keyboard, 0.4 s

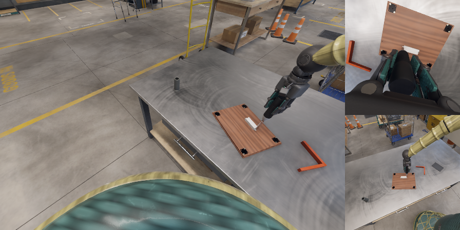R 464 467 436, -1 100 -1, -32 0 95, 34. Camera 663, 0 77 64, 100 0 0

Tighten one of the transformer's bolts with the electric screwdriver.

> x10
